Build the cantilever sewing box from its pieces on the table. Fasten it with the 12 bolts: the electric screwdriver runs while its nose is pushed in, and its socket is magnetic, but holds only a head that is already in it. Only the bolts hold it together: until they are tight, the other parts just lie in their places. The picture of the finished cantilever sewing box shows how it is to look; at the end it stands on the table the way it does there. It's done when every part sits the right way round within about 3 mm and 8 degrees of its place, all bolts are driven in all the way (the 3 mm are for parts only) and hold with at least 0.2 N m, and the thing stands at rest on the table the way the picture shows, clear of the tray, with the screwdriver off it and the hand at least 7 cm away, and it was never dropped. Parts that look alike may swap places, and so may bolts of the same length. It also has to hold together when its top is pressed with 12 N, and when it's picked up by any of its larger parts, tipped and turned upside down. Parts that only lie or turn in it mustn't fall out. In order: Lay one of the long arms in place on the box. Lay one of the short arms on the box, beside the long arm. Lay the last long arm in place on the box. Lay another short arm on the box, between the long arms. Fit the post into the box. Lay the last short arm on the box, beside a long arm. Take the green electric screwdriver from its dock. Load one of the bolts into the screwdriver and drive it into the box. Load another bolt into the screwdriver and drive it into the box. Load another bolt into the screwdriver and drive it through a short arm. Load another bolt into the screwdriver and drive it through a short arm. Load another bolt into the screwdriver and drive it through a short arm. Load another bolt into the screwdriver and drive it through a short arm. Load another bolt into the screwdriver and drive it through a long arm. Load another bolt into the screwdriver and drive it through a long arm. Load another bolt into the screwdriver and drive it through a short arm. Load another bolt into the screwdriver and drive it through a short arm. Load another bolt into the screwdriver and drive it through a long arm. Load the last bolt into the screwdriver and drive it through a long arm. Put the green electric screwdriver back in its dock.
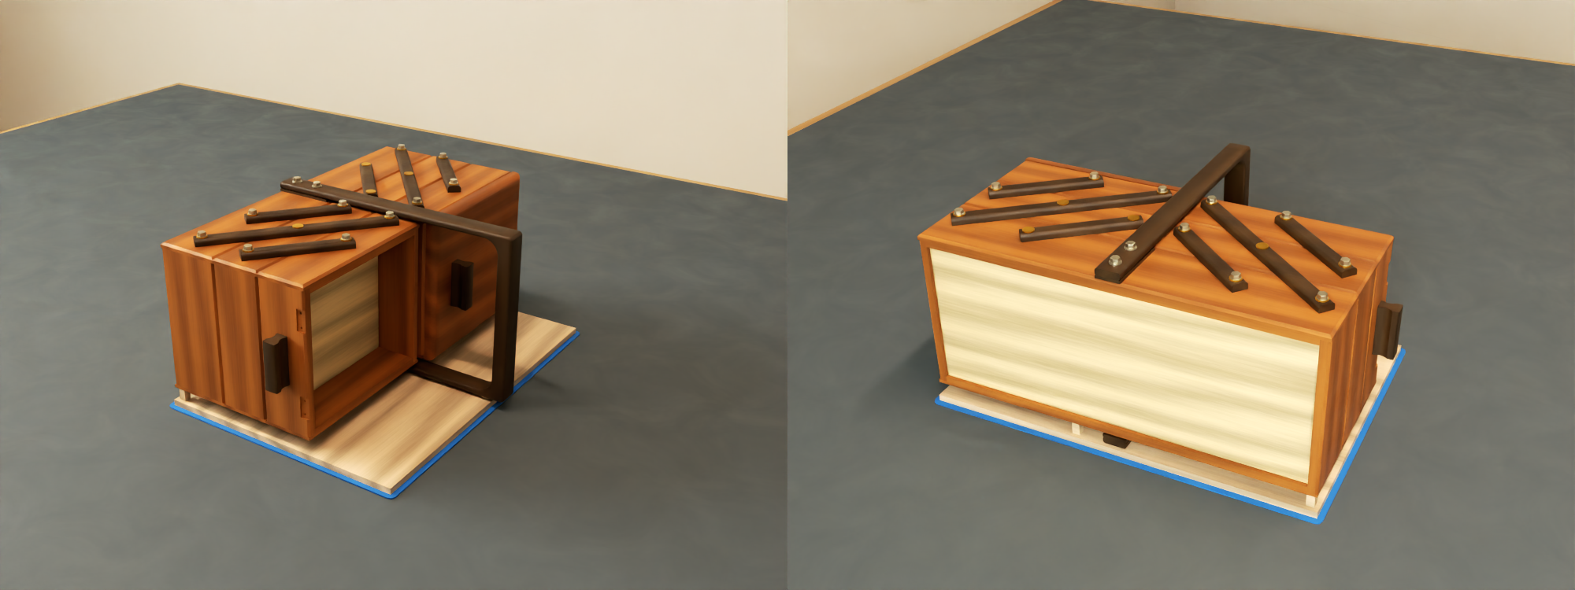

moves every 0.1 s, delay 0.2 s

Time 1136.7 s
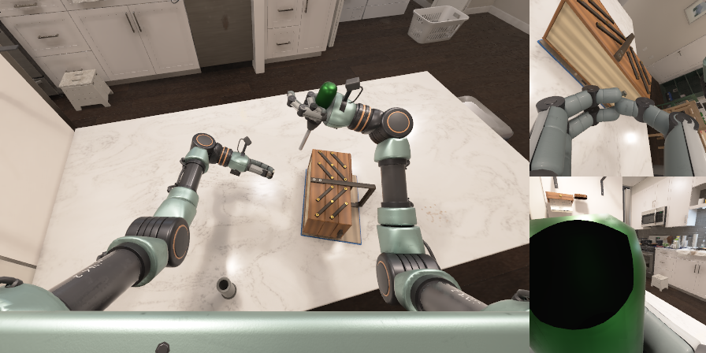C557 R511587363405487528528497596000t500505637i512469560m488468562e567624272 L507653357593535485515430431000t500505628i512495629m488495630e445615287 E500556

Ri500540460 L523485503499498491500
L518488502500498493500
Ri500539458 L509493500500499496500
Ri500543460 L502497498
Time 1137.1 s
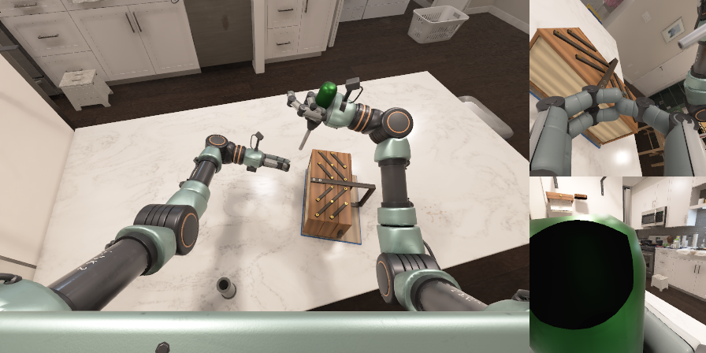C557 R511587363405487528528498596000t500505637i512469560m488468562e567624272 L518646359597519487505427432000t500505628i512495629m488495630e450610291 E500556

hold
Ri500542460
hold
Ri500541461
hold
Ri500540460
Ri500539458
hold
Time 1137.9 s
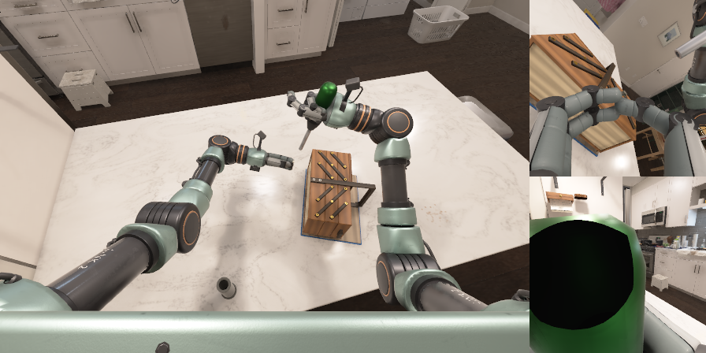C557 R511587363405487528528497596000t500505637i512469560m488468562e567624272 L520645360598517487503427432000t500505628i512495629m488495630e451609292 E500556

Ri500543460
hold
Ri500542460
Ri500541461
hold
Ri500540460
hold
Ri500539458
Ri500543460
hold
Ri500542460
hold
Ri500541461
hold
Ri500540460
Ri500539458
hold
Ri500543460
hold
Ri500542460
Ri500541461
hold
Ri500540460
hold
Ri500539458
Ri500543461
R500502500499502499500 L500497499
R500507503498506500500i500542460
R501511507497511500500 L500496498
R501511509496514500500i500541461 L500496498
R502510509496515501500 L500496498
R503509509496516501500 L500497498
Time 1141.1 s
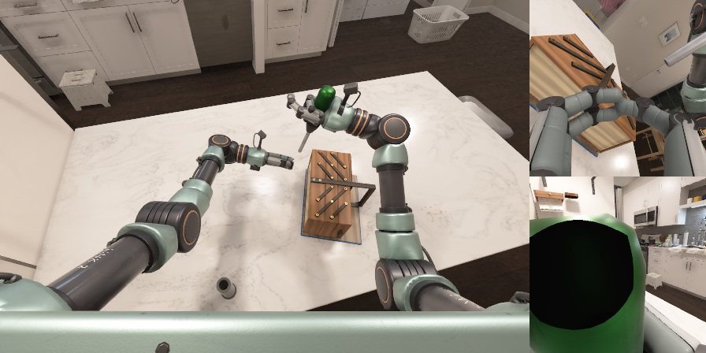C557 R512590365408487536537500593000t500505637i512469560m488468562e566626268 L520645360598517487504427432000t500505628i512495629m488495630e451609292 E500556

R503508508496516501500i500540460 L500498497
R503507506496514501500 L500497498
R503506504497511500500i500539458 L500497498
R502504503498508500500i500543461 L500497498
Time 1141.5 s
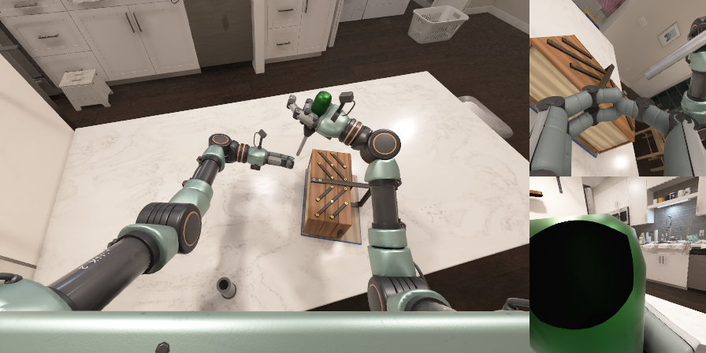C557 R513595370419487557557506582000t500505637i512469560m488468562e561629261 L520644360598517487503427432000t500505628i512495629m488495630e451609292 E500556

R501502502498505500500 L500498498
R500501500498503500500i500542460
hold
R500499498i500541461
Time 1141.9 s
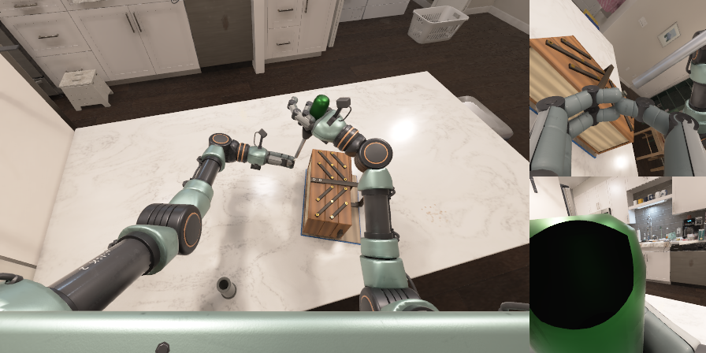C557 R515598372427488567566510574000t500505637i512469560m488468562e558630257 L521644360598517487503427432000t500505628i512495629m488495630e452610292 E500556

hold
hold
Ri500540460
hold
Ri500539458
Ri500543461
hold
Ri500542460
hold
Ri500541461
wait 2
Ri500540460
hold
Ri500539458
Ri500543461
hold
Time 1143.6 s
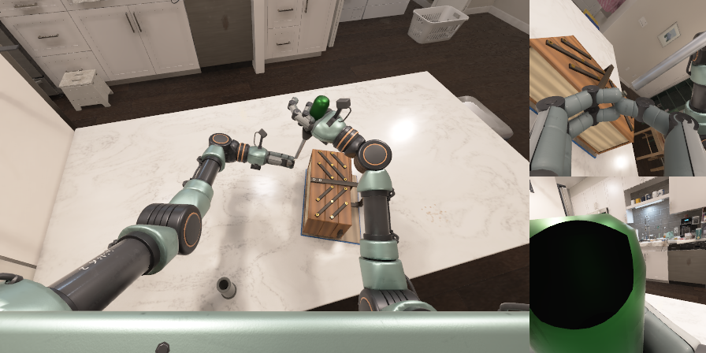C557 R515598372428488568567510573000t500505637i512469560m488468562e557630256 L521644360598517487503427432000t500505628i512495629m488495630e451610291 E500556

Ri500542460
hold
Ri500541461
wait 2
Ri500540460
hold
Ri500539458
hold
Ri500543460
hold
Ri500542460
hold
Ri500541461
hold
Ri500540460
hold
Ri500539458 L500497498
L501496498500502500500
Ri500543460 L501495498
L500494499500501500500
Ri500542460 L500494498
L500494498
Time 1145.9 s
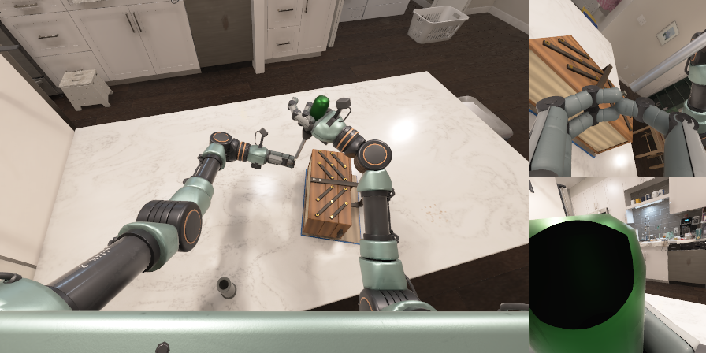C557 R515598372428488568567510573000t500505637i512469560m488468562e557630256 L521643360597517485502427432000t500505628i512495629m488495630e452608293 E500556

Ri500541461 L500496498
L500496498
Ri500540460
L501498498t500499500m500502500
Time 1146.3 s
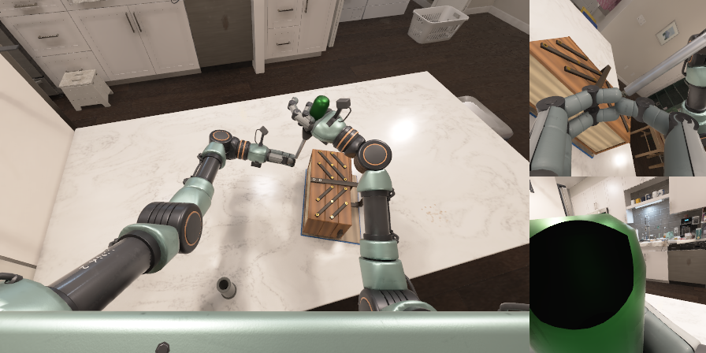C557 R515598372428488568567510573000t500505637i512469560m488468562e557630256 L521641360597517485502427432000t500505628i512495629m488495630e452609292 E500556

Ri500539458 L501498498
L499498499
Ri500543460 Lt500498499i500501500
L499498498
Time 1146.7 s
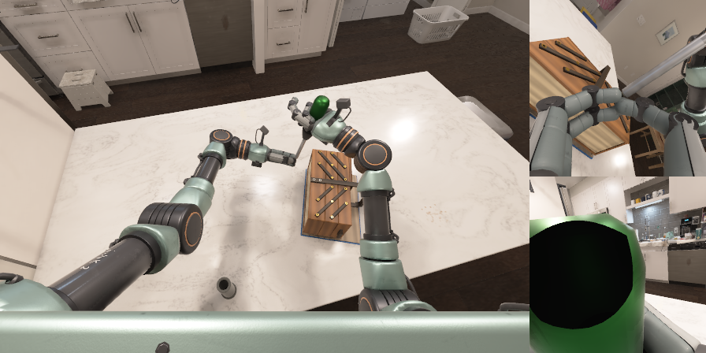C557 R515598372428488568567510573000t500505637i512469560m488468562e557630256 L522641360597517485502427432000t500505628i512495629m488496630e452609292 E500556

Ri500542460
L501498499
Ri500541461
L500498499
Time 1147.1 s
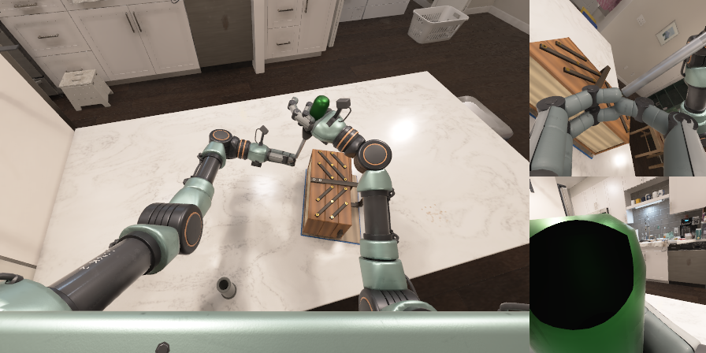C557 R515598372428488568567510573000t500505637i512469560m488468562e557630256 L521641360597517485502427432000t500505628i512495630m488496630e452609292 E500556

Ri500540460 L499498498
L500498498
Ri500539458 L501498498
L500497499
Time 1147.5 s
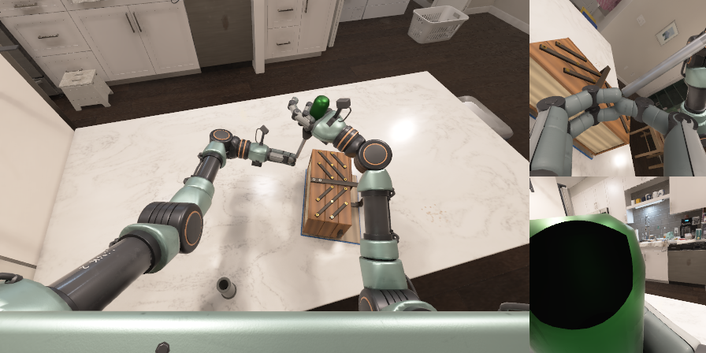C557 R515598372427488568567510573000t500505637i512469560m488468562e557630256 L522640360597517485502427432000t500505628i512495630m488496630e452609292 E500556

Ri500543460
L499497498
Ri500542460
L500497498
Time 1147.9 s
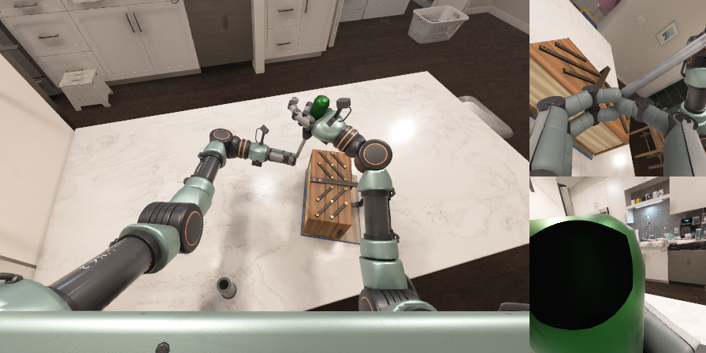C557 R515598372427488568567510573000t500505637i512469560m488468562e557630256 L522640360597517485502427432000t500505628i512495630m488496630e452609292 E500556

Ri500541461 Lm500502499
L500498499i500502499
Ri500540460 L499499499
L499501499
Ri500539458 L498502498
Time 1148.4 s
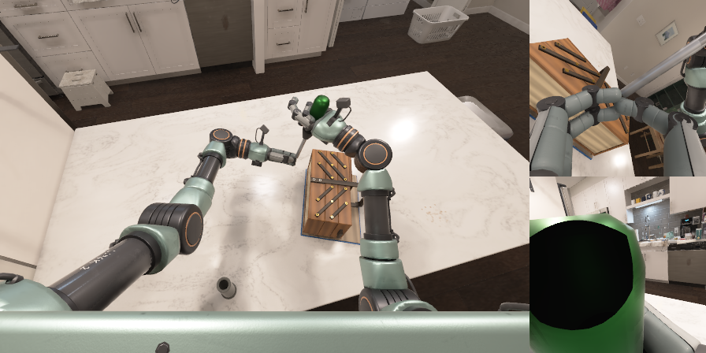C557 R515598372427489568567510573000t500505637i512469560m488468562e557630257 L522640360597517485502427432000t500505628i512495630m488496630e452609292 E500556

L498502498
Ri500543461
L499500498
Ri500542460
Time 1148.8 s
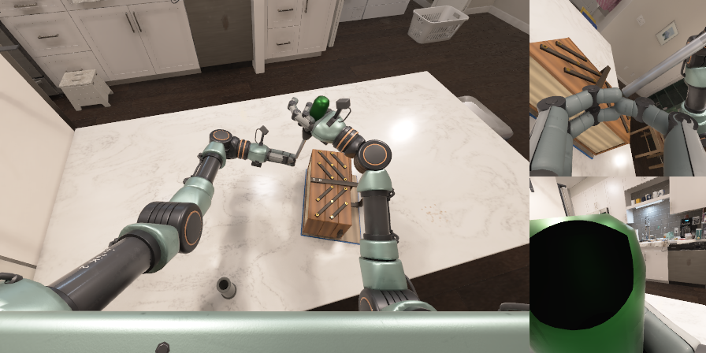C557 R515598372427488568567510573000t500505637i512469560m488468562e557630256 L521641360597517485502427432000t500505628i512496630m488496630e452609292 E500556

hold
Ri500541461
hold
hold
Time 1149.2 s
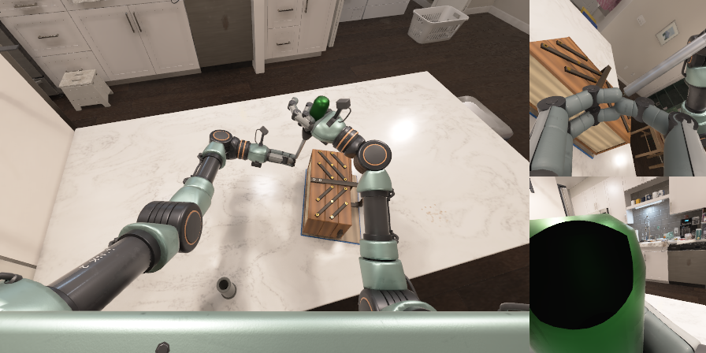C557 R515598372428488568567510573000t500505637i512469560m488468562e557630256 L521641360597517485502427432000t500505628i512496630m488496630e452609292 E500556

Ri500540460
hold
Ri500539458
hold
Ri500543461
hold
Ri500542460
hold
hold
Ri500541461
hold
Ri500540460
hold
hold
Ri500539458
hold
Ri500543461
hold
Ri500542460
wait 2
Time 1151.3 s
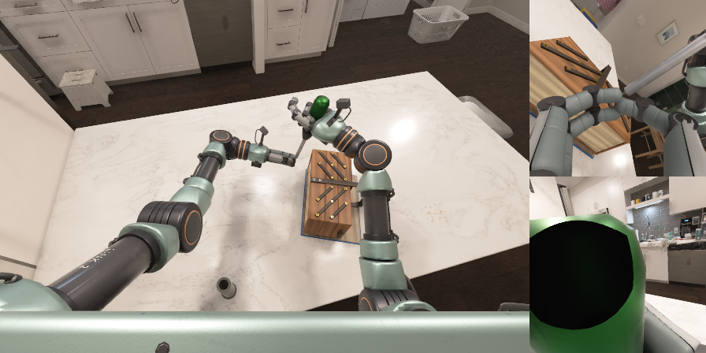C557 R515598372428488568567510573000t500505637i512469560m488468562e557630256 L521641360597517485502427432000t500505628i512496630m488496630e452609292 E500556

Ri500541461
hold
hold
Ri500540460
hold
Ri500539458
hold
Ri500543461
hold
Ri500542460
hold
hold
Ri500541461
hold
hold
Ri500540460
hold
Ri500539458
hold
Ri500543461
hold
Ri500542460
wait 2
Ri500541461
hold
L500499498
Ri500540460 Lt500500499i500499500m500499500
Lt500505500i500494500m500494500
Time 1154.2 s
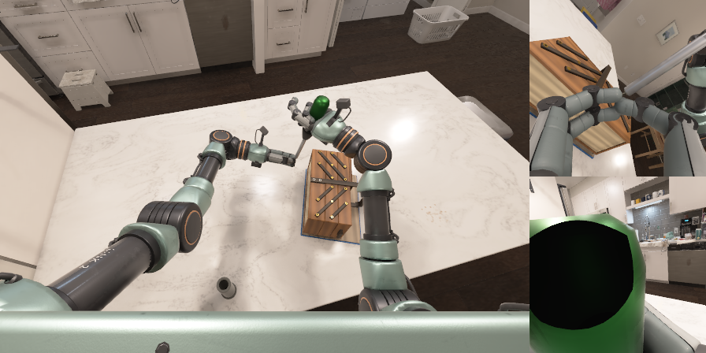C557 R515598372428488568567510573000t500505637i512469560m488468562e557630256 L521641360597517485502427432000t500505628i512496630m488496630e452609292 E500556

Lt500509502i500491501m500490501
Ri500539458 Lt500510502i500491501
Lm500494500
Ri500543461 Lt500503500
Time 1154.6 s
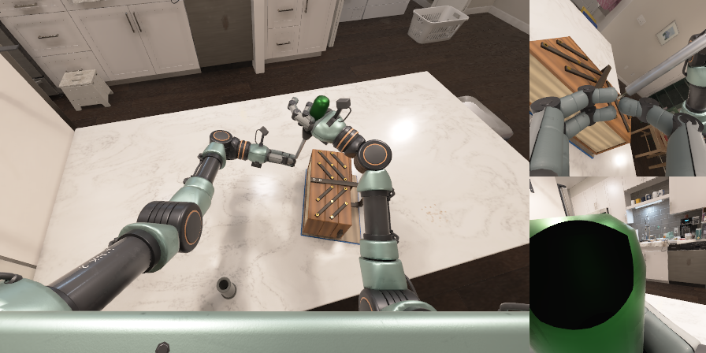C557 R515598372428488568567510573000t500505637i512469560m488468562e557630256 L521642360597517485502427432004t500511629i512490630m488490631e452609292 E500556

hold
Ri500542460
R499498498 L499499498
R500497498 L499500498
R500494498i500541461 L498502498
R501492498 L496504499
